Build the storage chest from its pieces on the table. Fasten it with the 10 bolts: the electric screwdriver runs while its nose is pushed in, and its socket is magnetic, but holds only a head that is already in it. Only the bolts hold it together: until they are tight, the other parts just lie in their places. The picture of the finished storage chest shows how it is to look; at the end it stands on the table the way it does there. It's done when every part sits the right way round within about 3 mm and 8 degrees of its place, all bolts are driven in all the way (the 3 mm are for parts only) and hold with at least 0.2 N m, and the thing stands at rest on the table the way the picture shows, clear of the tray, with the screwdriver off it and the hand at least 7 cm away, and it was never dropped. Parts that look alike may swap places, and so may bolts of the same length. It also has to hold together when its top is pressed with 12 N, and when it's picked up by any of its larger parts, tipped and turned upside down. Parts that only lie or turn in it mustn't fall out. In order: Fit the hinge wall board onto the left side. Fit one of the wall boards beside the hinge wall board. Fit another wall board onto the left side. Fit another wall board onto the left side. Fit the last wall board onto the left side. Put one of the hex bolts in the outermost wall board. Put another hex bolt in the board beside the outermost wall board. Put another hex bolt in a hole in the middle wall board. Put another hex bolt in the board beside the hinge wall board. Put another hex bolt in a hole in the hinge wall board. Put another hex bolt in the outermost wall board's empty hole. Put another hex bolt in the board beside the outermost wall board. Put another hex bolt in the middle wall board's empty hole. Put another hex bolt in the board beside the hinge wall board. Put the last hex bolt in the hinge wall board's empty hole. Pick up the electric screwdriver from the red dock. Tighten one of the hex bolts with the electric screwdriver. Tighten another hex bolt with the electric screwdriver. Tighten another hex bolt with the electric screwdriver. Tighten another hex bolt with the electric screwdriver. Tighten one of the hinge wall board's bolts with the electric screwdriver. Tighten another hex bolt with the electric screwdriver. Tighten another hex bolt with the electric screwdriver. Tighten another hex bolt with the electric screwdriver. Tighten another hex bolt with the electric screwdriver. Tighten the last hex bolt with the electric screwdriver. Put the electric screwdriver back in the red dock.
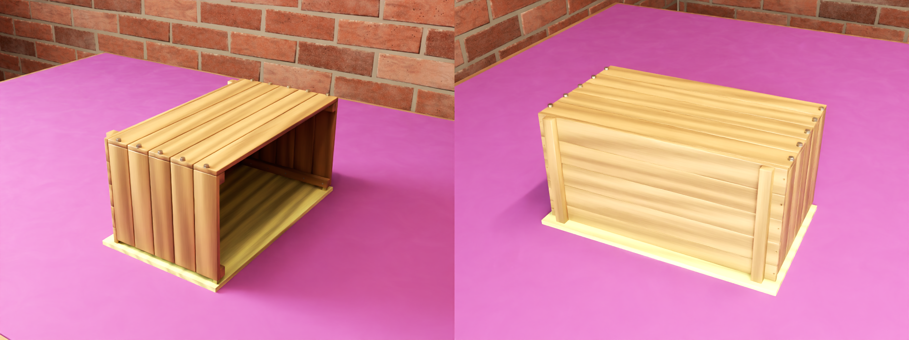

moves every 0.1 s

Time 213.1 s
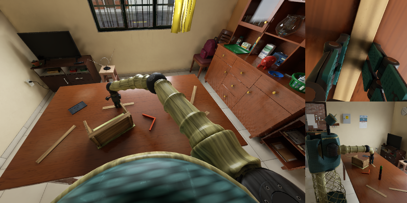C548 R414703416500600500478500597031e507592361 E490548

R500496499
R500491499
R500482497500498500500
R501474494500497500500e511480506
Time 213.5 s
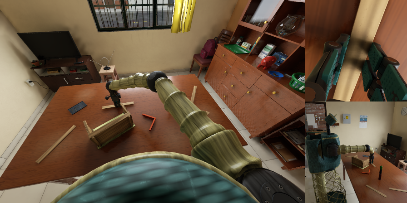C548 R414699416500600500477500597031e508588362 E490548

R501465490500496500500
R500457486499495500500
R499451482499494500500e514462505
R499449479499494500500
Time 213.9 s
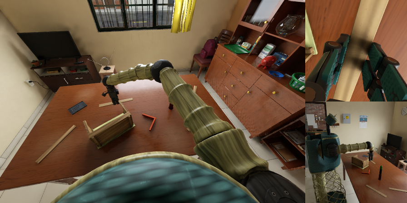C548 R415685411500600500471500596031e514574365 E490548

R501449478499493500500e516462503
R502449478499493500500
R502453474499493499500e514464500
R501456470499494499500
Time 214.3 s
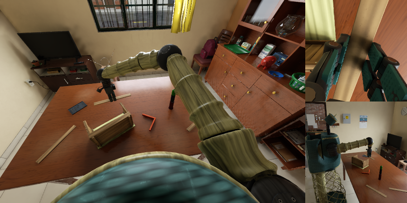C548 R416661400500600501460499592031e521557365 E490548

R501460467499494500500e513468498
R503467463499493500500
R505478456499493500500e512477497
R505489450499493499500
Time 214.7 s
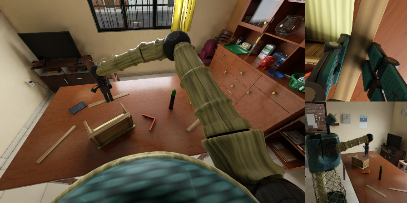C548 R417649387499600501453499588031e527545364 E490548

R505501447499493499500e505488497
R504510448499493500500
R503517451499494500500e497499500
R503520457499494500500
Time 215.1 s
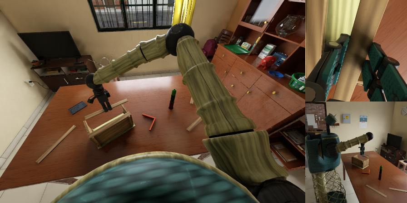C548 R419651363500600501443499582031e527540363 E490548

R503523464499495500500
R502523472499496500500e493508500
R501519482500497500500
R500515491
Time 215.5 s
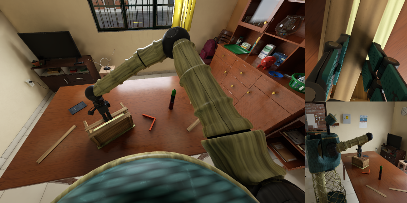C548 R420659351500600500439500579031e524542363 E490548

R500510496
R499507499e499507502
hold
hold
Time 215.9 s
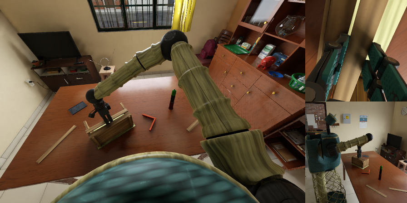C548 R420664350500600500438500578031e523545363 E490548

hold
hold
hold
hold
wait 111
